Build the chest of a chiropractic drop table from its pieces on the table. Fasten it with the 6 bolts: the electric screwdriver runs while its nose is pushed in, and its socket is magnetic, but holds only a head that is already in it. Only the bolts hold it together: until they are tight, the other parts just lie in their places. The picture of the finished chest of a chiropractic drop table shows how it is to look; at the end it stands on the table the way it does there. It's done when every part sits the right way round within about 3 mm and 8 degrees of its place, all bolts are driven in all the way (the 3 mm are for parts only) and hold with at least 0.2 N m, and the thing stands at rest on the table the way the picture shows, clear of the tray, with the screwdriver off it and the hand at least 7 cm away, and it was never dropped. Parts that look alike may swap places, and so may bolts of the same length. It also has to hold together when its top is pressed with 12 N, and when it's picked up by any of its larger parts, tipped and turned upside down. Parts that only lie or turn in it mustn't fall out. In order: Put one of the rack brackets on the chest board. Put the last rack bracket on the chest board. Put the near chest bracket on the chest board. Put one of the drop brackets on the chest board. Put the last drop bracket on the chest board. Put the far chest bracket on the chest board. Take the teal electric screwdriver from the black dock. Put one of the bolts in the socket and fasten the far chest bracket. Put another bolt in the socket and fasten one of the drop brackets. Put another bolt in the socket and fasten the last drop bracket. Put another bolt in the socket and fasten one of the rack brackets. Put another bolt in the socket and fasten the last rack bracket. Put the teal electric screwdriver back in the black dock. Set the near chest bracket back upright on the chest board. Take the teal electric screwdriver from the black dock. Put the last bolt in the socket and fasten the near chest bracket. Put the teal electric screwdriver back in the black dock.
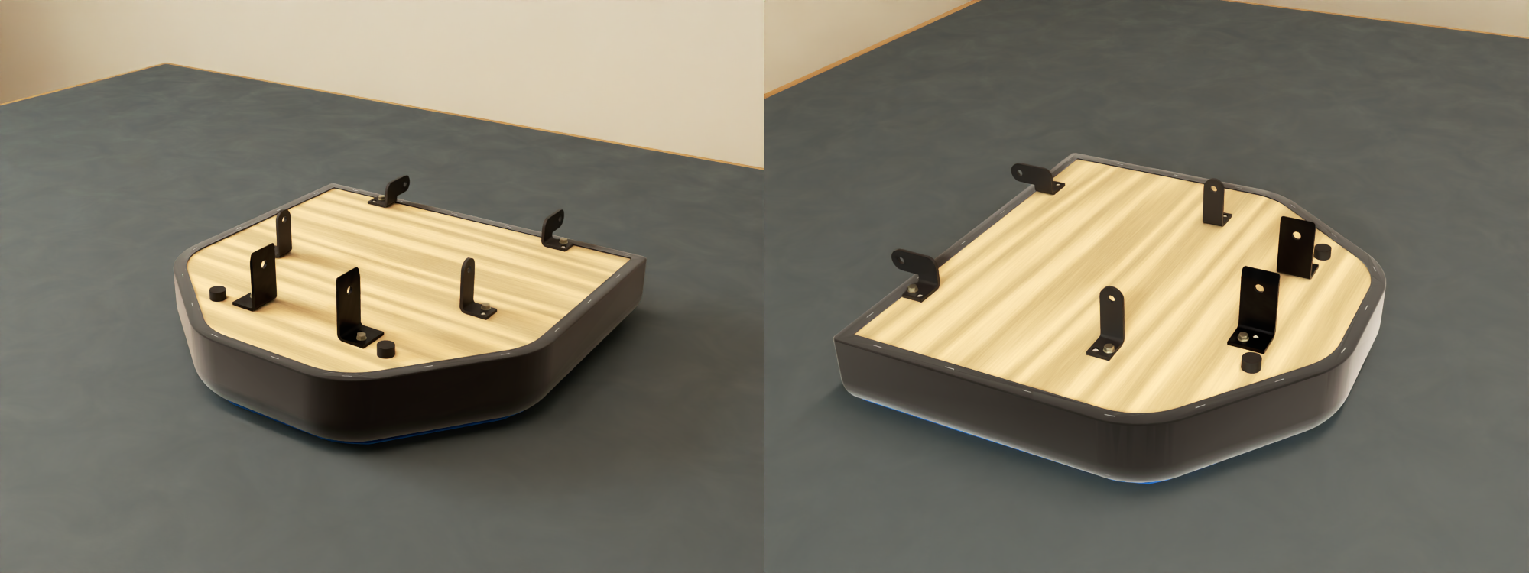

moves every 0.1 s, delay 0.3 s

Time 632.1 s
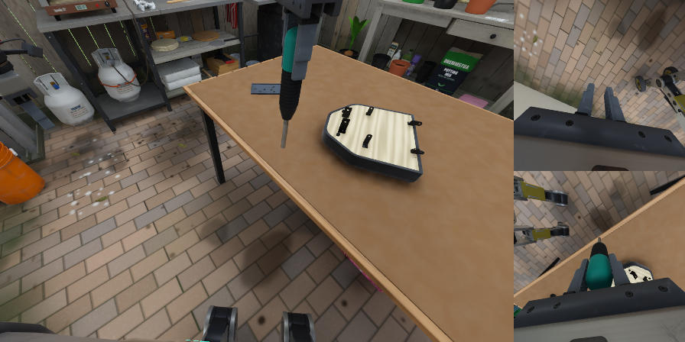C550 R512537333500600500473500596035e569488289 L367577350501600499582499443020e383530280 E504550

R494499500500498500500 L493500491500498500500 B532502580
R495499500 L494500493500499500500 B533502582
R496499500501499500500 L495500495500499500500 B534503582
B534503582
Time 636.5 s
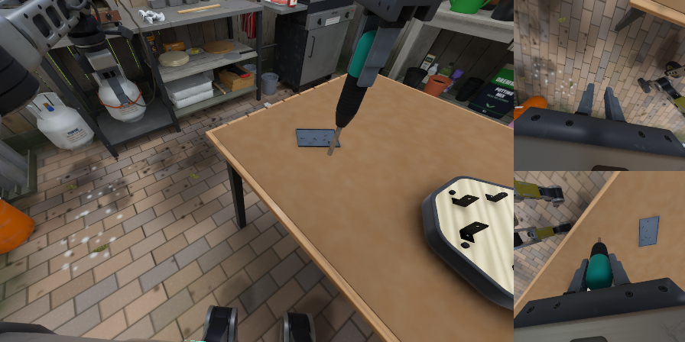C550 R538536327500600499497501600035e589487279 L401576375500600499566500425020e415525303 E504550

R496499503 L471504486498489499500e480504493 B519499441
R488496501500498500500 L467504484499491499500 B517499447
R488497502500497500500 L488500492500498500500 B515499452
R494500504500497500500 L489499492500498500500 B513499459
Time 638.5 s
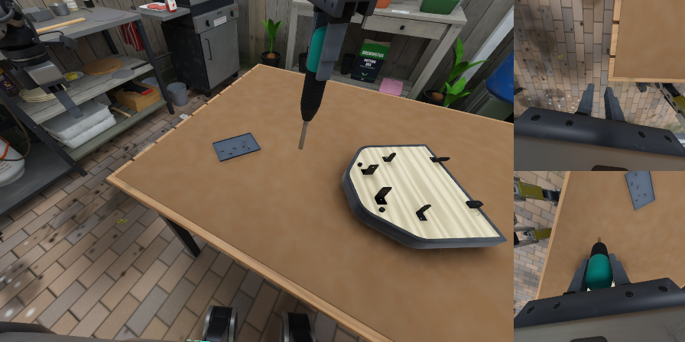C550 R523536331500600500483500599035e579487286 L380577363501600499576499435020e394528292 E504550

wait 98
L502500500
L507501500500502500500
L514502500500504500503
L525503502500507500500
L535505503500509500491
L543506504500511500500
L546508503500512500488
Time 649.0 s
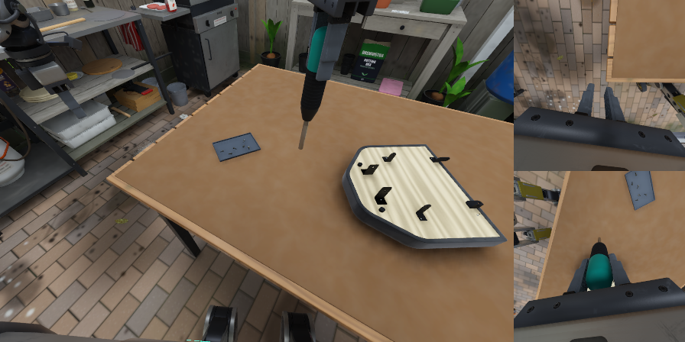C550 R523536331500600500483500599035e579487286 L385578363501600499573499432023e393529292 E504550

L546510502500512500500
L546511502500512500500
L547513502500513499500
L548515502500513499500
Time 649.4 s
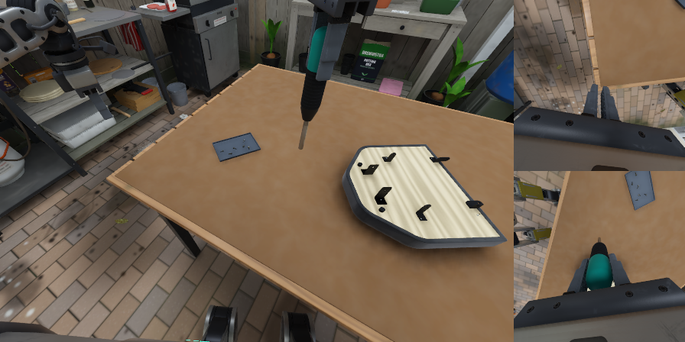C550 R523536331500600500483500599035e579487286 L403581364500600499561499421008e395531293 E504550

L547515503500512500500
L547514503501512500500
L547514502501512500500
L547515502500512500500
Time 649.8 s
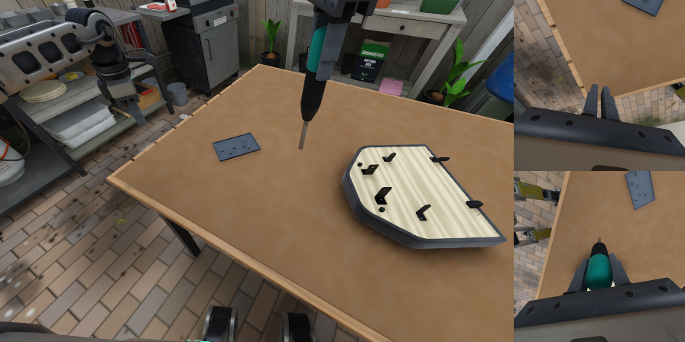C550 R523536331500600500483500599035e579487286 L424587365500600499544499410008e401534298 E504550

L546516503500512500500
L546518503500512500500
L545519504500512500500
L543521504500512500500
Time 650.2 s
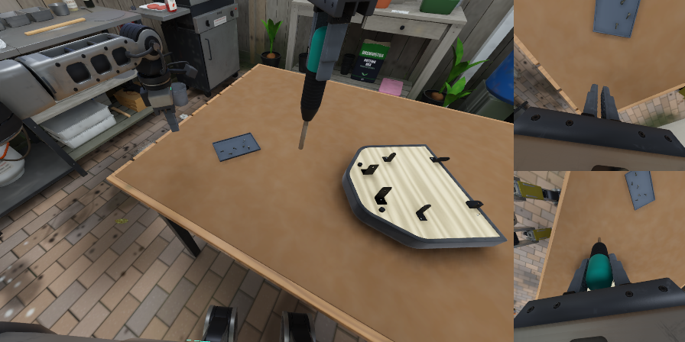C550 R523536331500600500483500599035e579487286 L442592366500600500530500404008e409536303 E504550

L539525503501510499500
L533527503501509499500
L524526502500507500500
L516523502500504500500
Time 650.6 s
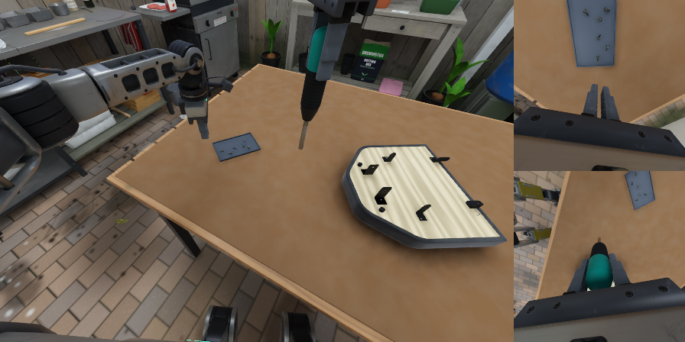C550 R523536331500600500483500599035e579487286 L464602368500600499510499400008e426542308 E504550

L508518501
L503511500
L500505500
hold
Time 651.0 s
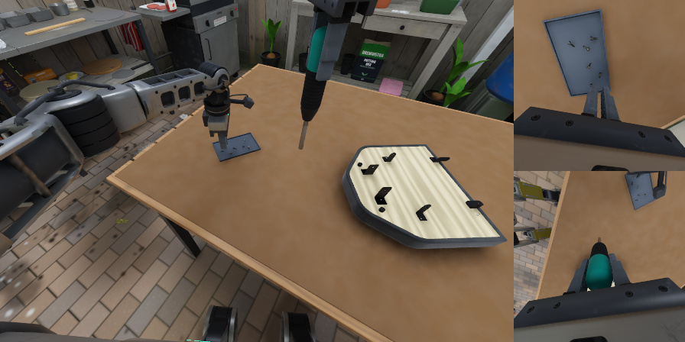C550 R523536331500600500483500599035e579487286 L474613369500600499501499400008e436546309 E504550

hold
hold
hold
hold
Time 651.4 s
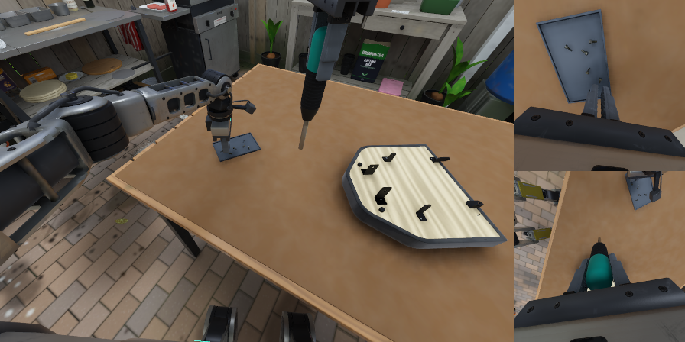C550 R523536331500600500483500599035e579487286 L474615369500600500501500400008e436547309 E504550

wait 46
L500501500
L500503500
L501505500
L501508500500499500500
L500509499
L500509499
L499507500500499500500
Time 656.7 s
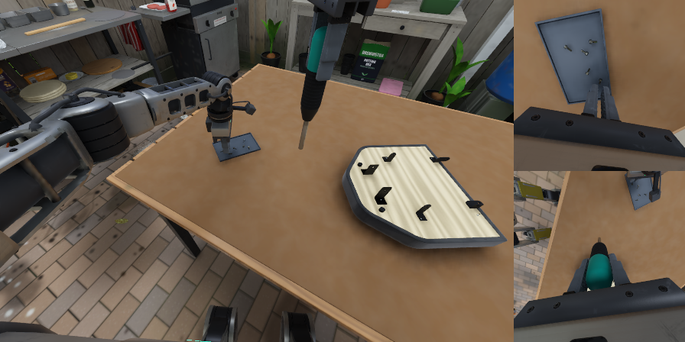C550 R523536331500600500483500599035e579487286 L474617369500600500501500400008e437548309 E504550

L500505500
L500503500
hold
hold
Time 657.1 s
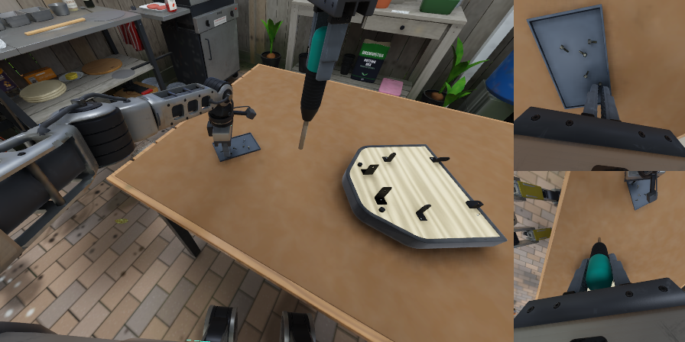C550 R523536331500600500483500599035e579487286 L474620369500600499503499400008e438550308 E504550

L500501499500500500492
hold
hold
hold
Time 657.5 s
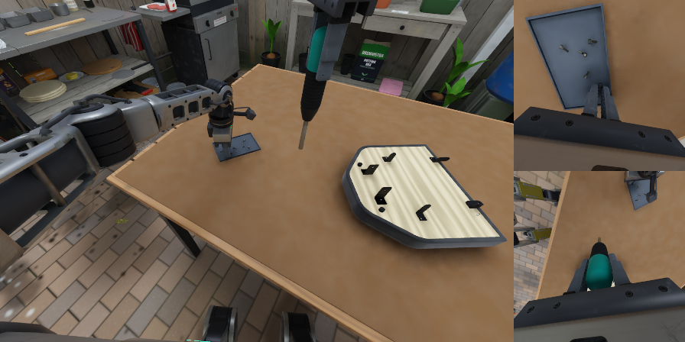C550 R523536331500600500483500599035e579487286 L474621369500600500503500400002e438550308 E504550

hold
L500501500
hold
hold
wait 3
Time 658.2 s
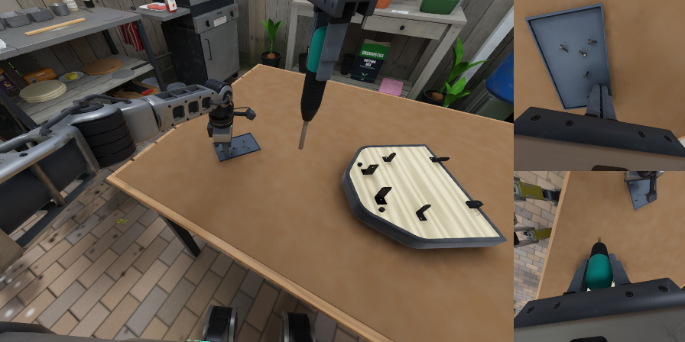C550 R523536331500600500483500599035e579487286 L474621369500600500503500400002e438550308 E504550

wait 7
L500500500
R501499502 L500497500
R503500504 L502491500500500499500
R507500507 L508482499501500496500
R510500510 L516477497501500491500
R511502513 L528475494501499483500
R513505516 L539477492502498476500
R515506519 L548481489503498471500
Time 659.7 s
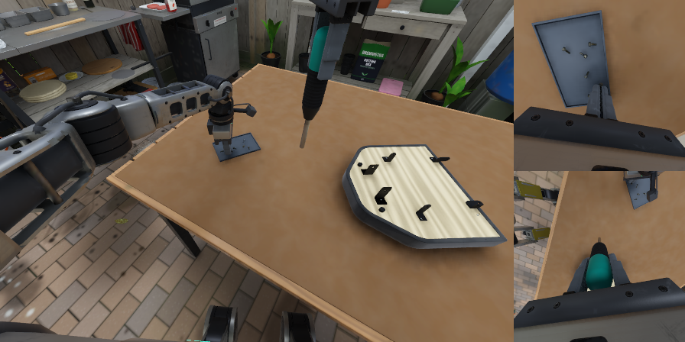C550 R525537334500600500483500599035e579488286 L477616368504600501503500400002e434547309 E504550

R516507520 L554483488503499467500
R516508520 L556483489502499465500
R516509520 L555484489502498465500
R517509520 L556485488502498464500
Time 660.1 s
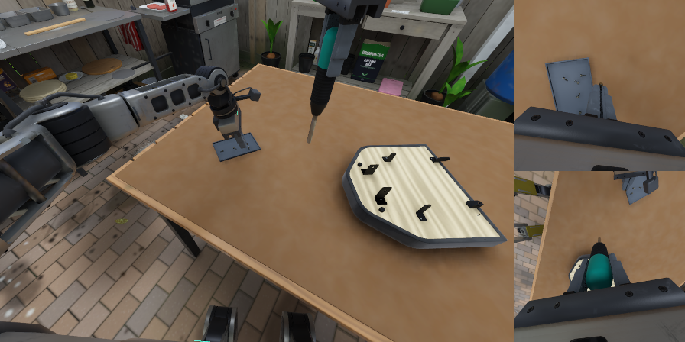C550 R530539340500600500483500599035e580491288 L492607365535594504505502400002e428550307 E504550

R518510520 L555486489502499464500
R516510518500500500500 L552490492502499467500
R513510515 L548494494502499473500
R510507512 L540496496502499481500
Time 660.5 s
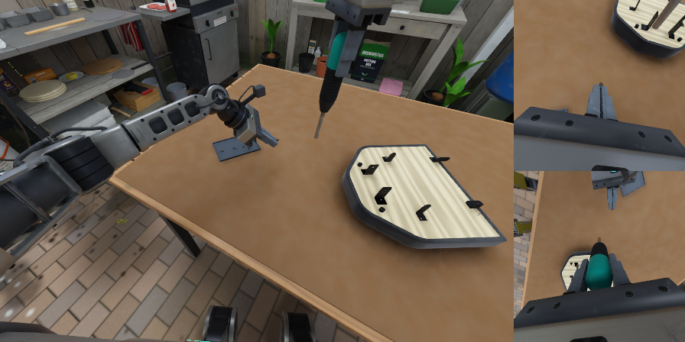C550 R539544350500600500483500599035e579497291 L519599359581558508509501400002e429566300 E504550

R508505509 L531497498501499489500
R505503506 L521498500500499495500
R503501504 L513499501
L506500501
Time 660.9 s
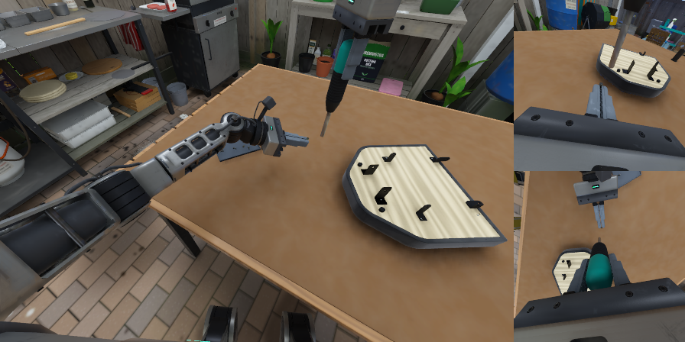C550 R544548356499600499483501599035e578500293 L538596357596526510510500401002e442576295 E504550

L503500500
hold
hold
L500500500
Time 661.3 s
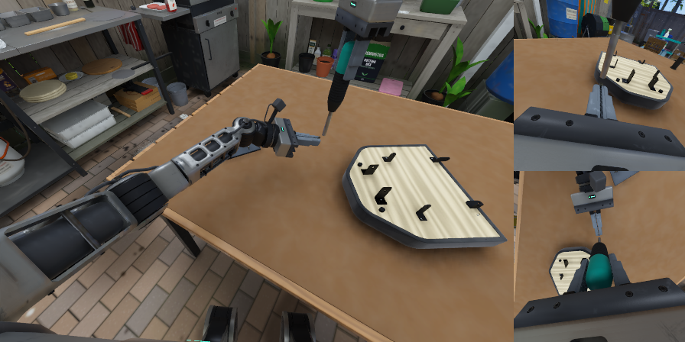C550 R545549358500600499483500599035e577501294 L543596358597523510511500401002e446575295 E504550

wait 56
L502499500501500498500
L504498500501500496500
L505496500501500495500
L505494500501500495500
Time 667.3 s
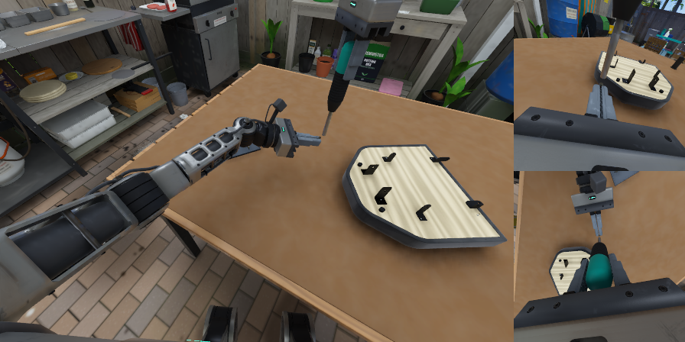C550 R545549358500600499483500599035e577501294 L543596358597523510511500401002e447576295 E504550

L503492499
L501491500
L500491501
hold
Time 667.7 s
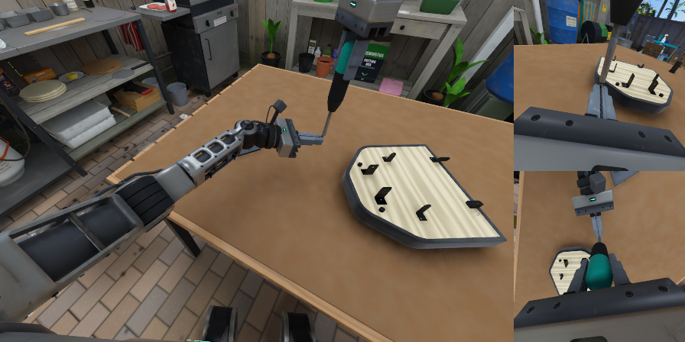C550 R545549358500600499483500599035e577501294 L546594358598516510510501401002e449577294 E504550

L501494500501500497500
L501495500501500495500
L501496499500500493500
L501497500500500491500
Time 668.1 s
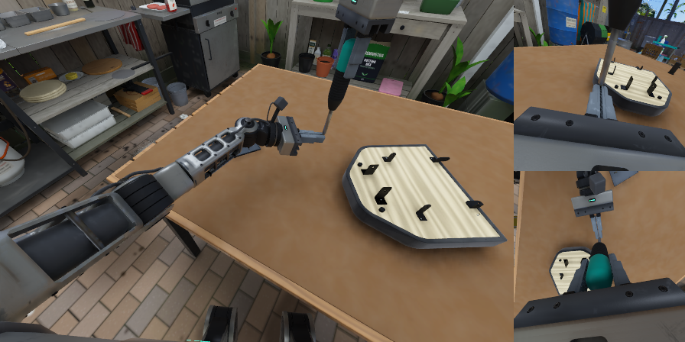C550 R545548358500600500483500599035e577500294 L546593358598517510510501401001e449576294 E504550

L502497500501500490500
L502497499501500491500
L501497499500500494500
L501497500500500497500
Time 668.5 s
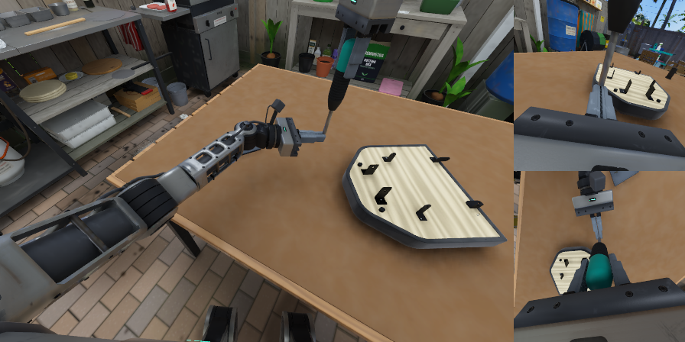C550 R545548358500600500483500599035e577500294 L546592358599509511511500401002e451578293 E504550

L500499500
L500500500
L500502500
L501502499
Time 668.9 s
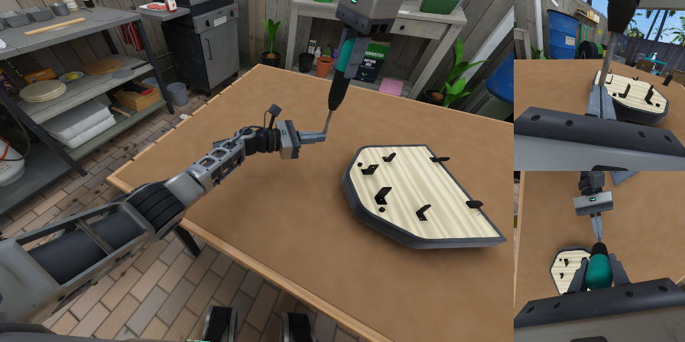C550 R545548358500600500483500599035e577500294 L546592358599500511511500401001e454578292 E504550

L501502499
hold
hold
hold
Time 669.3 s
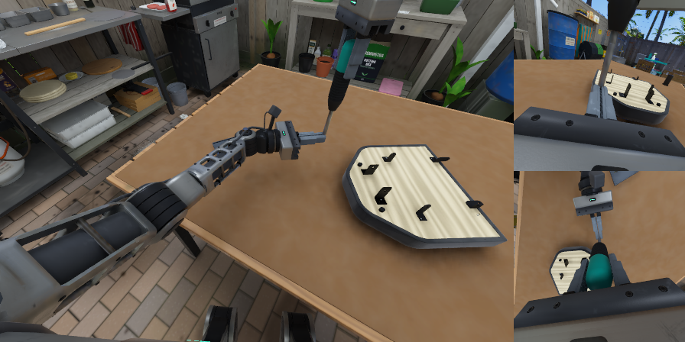C550 R545548358500600499483501599035e577500294 L546593358599500511511500401002e455578292 E504550

hold
L500499500500500499500
hold
hold
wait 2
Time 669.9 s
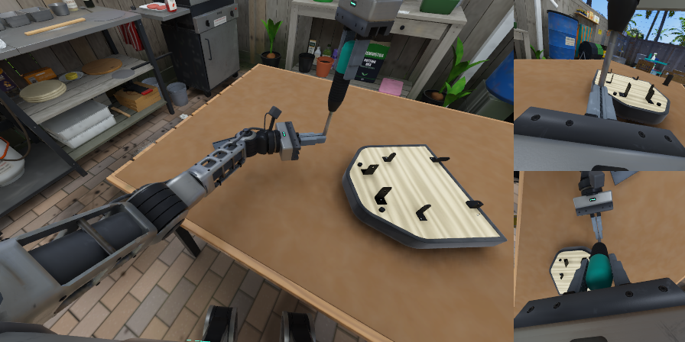C550 R545549358500600499483501599035e577501294 L546593358599499511511500401002e455578292 E504550

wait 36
L500500500500500500514
L500500500500500500508
hold
L499501499
R500499500 L498501499
R501498500 L496501500
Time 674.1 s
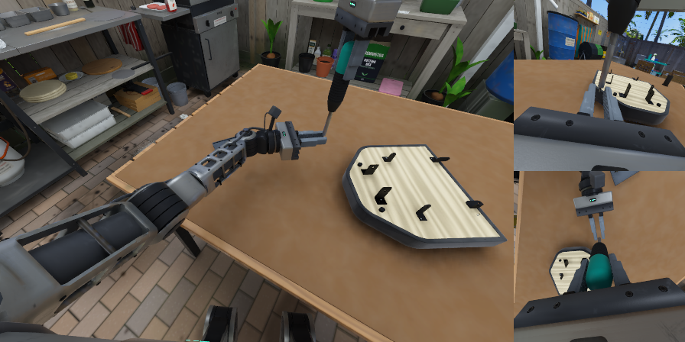C550 R545549358500600499483501599035e577501294 L547593358599499510510500401010e455578292 E504550

R504498499500501500500 L494501500
R513496498500504500500 L492501499
R524494497500508499500 L490502498
R535492496500513499500 L490501498
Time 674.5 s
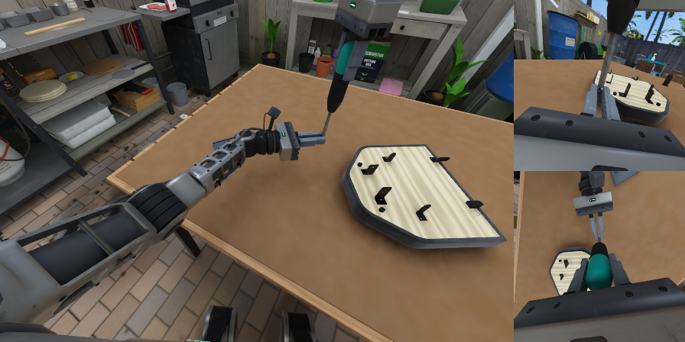C550 R545549358499600499483500599035e578501293 L546593358599499510510500401010e454579291 E504550

R543492496500516500500e522495487 L490501499
R549493495500517500500 L491501499
R551495494500518500500 L492500499
R553498494500519500500 L494500499
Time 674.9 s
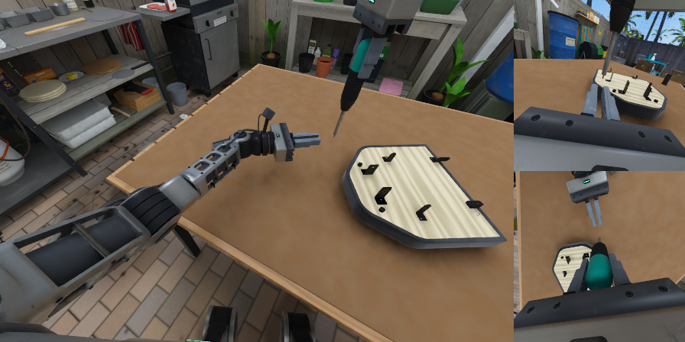C550 R557547357500600500498500600035e586500289 L542593357599499511511500401010e450581290 E504550

R553500495500519500500 L496500499
R552501496500518500500 L498500499
R551503496500518499500
R551504495500518499500
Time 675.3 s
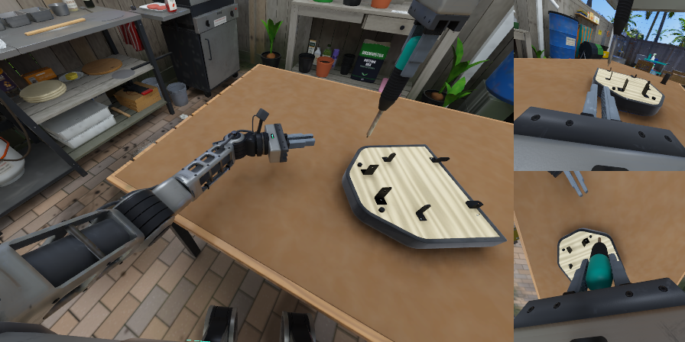C550 R580546354499600500526501597035e596501284 L538594357599499511511500401010e448582290 E504550

R551504495500518500500e509504494
R550506495500518500500 L500500500
R548508496501518500500
R544511496501516500500
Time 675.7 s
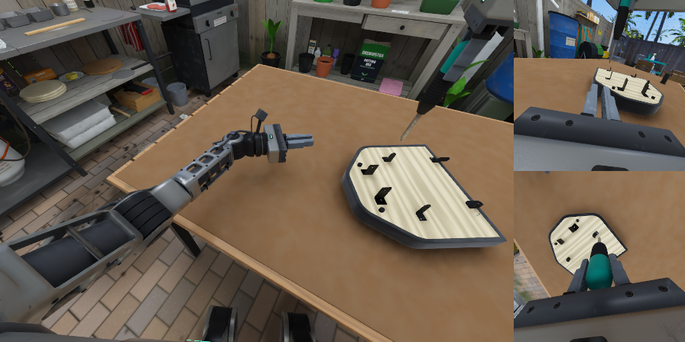C550 R603548352499600500551501586035e601503281 L538594357599499511511500401010e448582289 E504550

R538514496500514499500
R527516497500510499500
R516516499500506500500
R508512500
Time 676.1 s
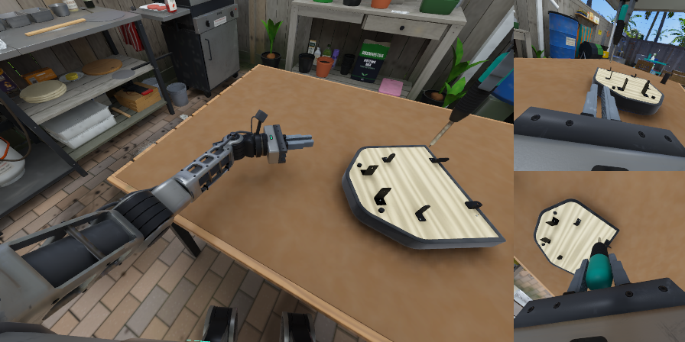C550 R623553350499600501572500570035e602509282 L538595357599499511511500401010e448582289 E504550

R502508500
R500504500
R500502500
R500501500
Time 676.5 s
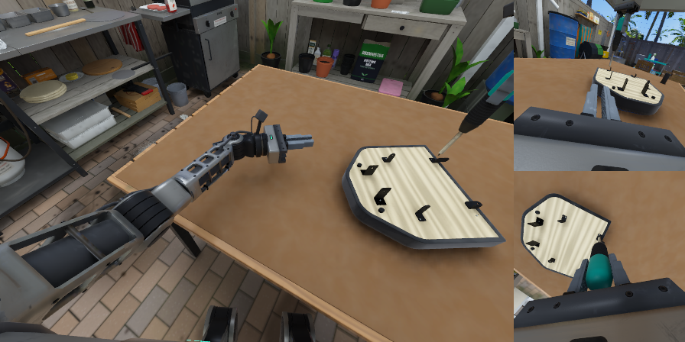C550 R630560350499600501577501564035e602513283 L538595357599499511511500401010e448582289 E504550

hold
hold
hold
hold
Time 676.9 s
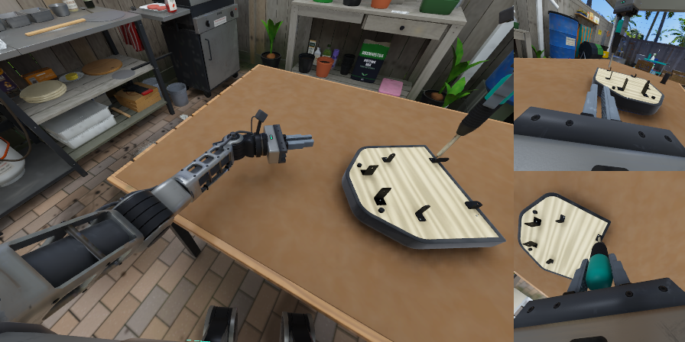C550 R630561350499600501577500564035e603513283 L538595357599499511511500401010e448582289 E504550

hold
hold
hold
hold
hold
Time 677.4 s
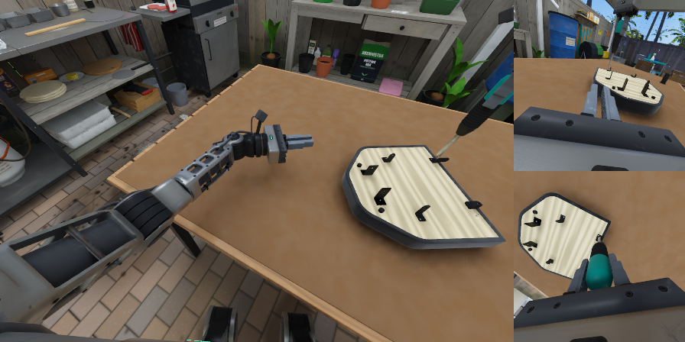C550 R630561350499600501577500564035e603513283 L538595357599499511511500401010e448582289 E504550

hold
hold
hold
hold
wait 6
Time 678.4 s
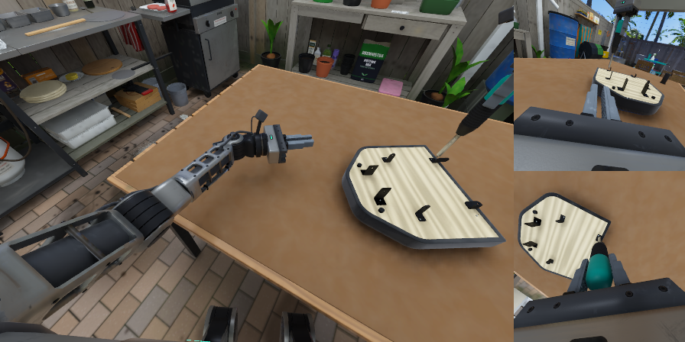C550 R630561350499600501577500564035e603513283 L538595357599499511511500401010e448582289 E504550

hold
hold
hold
hold
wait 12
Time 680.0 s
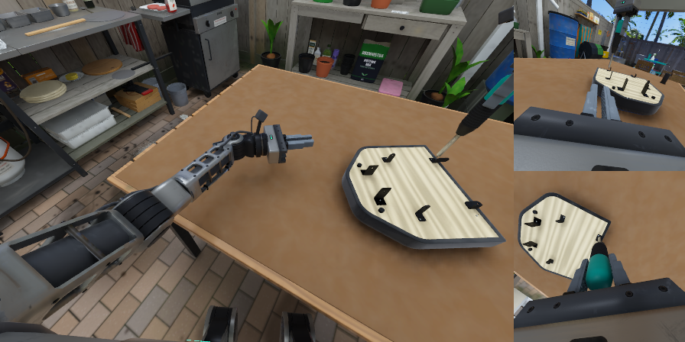C550 R630561350499600501577500564035e603513283 L538595357599499511511500401010e448582289 E504550

hold
hold
hold
hold
hold
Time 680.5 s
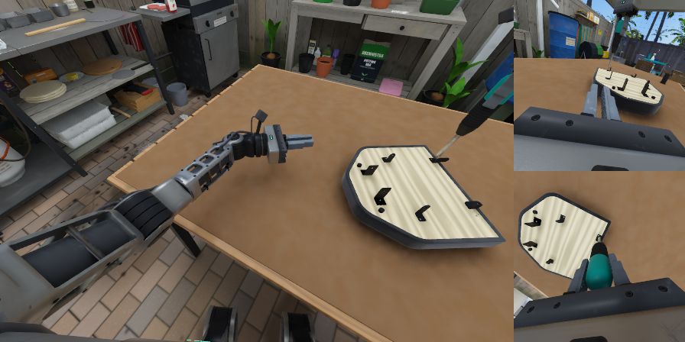C550 R630561350499600501577500564035e603513283 L538595357599499511511500401010e448582289 E504550

hold
hold
hold
hold
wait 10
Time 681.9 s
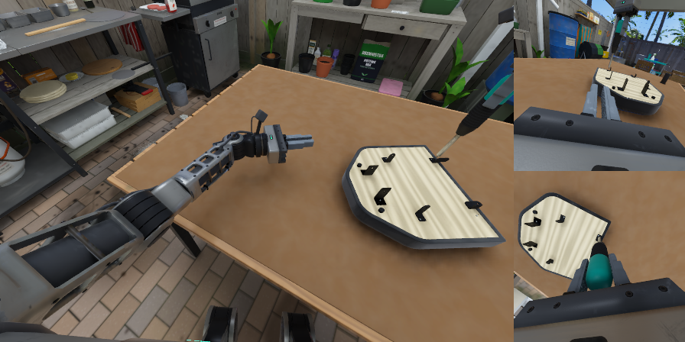C550 R630561350499600501577500564035e603513283 L538595357599499511511500401010e448582289 E504550

hold
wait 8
R500500500
R501502500
R501504500
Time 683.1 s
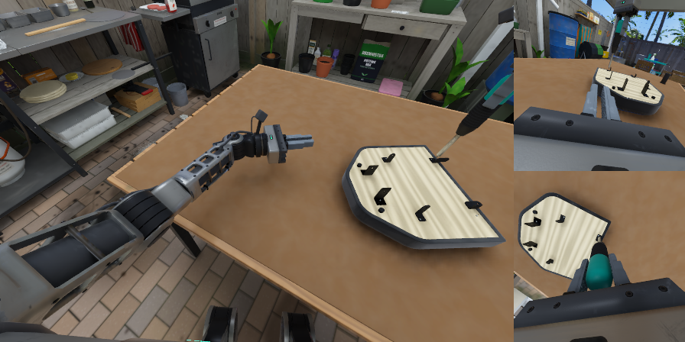C550 R630561350499600501577500564035e603513283 L538595357599499511511500401010e448582289 E504550

R500503500
R500502500
R500501500
R500502500
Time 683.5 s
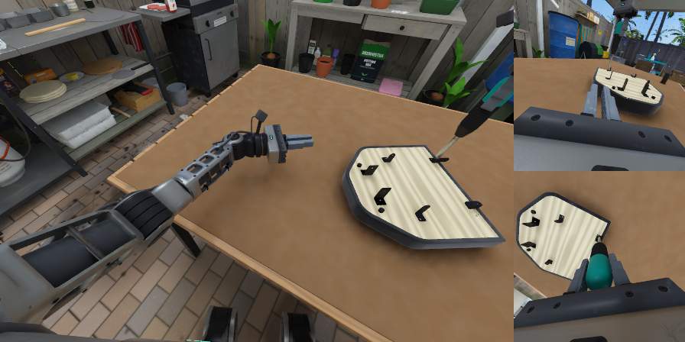C550 R630563350499600501577500564035e603514283 L538595357599499511511500401010e448582289 E504550

hold
R500501500
hold
hold
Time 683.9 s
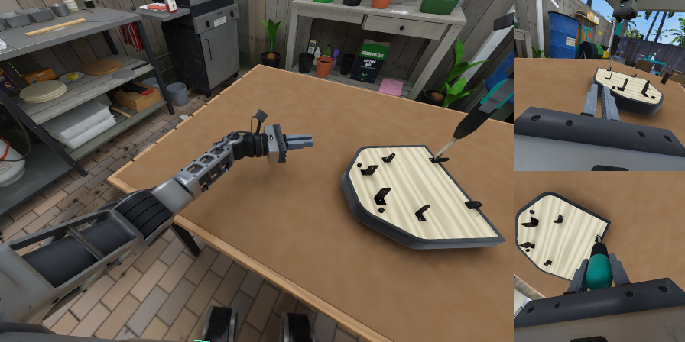C550 R630564350499600501577500564035e603514283 L538595357599499511511500401010e448582289 E504550

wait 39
R500500500
R500502500
R499504500
R500507500
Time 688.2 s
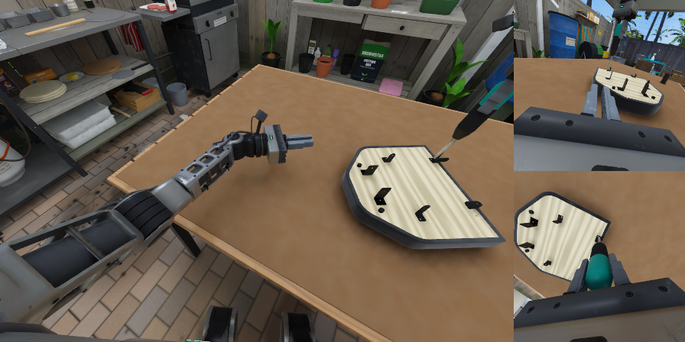C550 R630565350499600501577500564035e603515283 L538595357599499511511500401010e448582289 E504550

R500507499
R500506499
R500505500
hold
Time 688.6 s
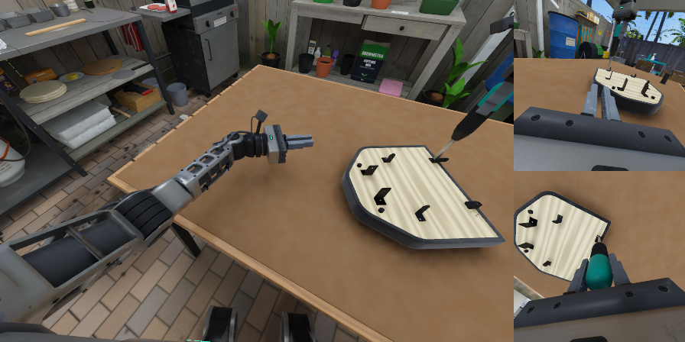C550 R630566350499600501577500564035e604515283 L538595357599499511511500401010e448582290 E504550

R500506500
hold
R501506500
hold
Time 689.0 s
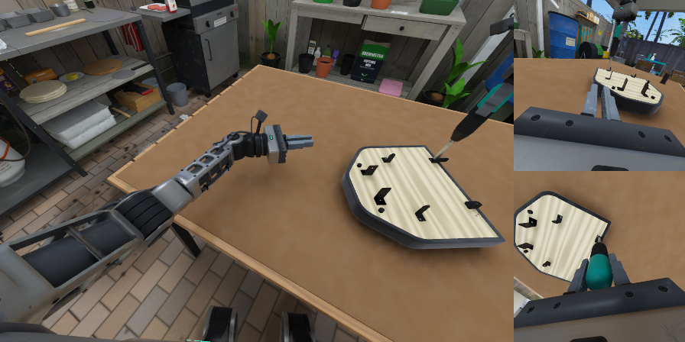C550 R630566350499600501577500564035e604515283 L538595357599499511511500401010e448582290 E504550

hold
hold
R500506500
hold
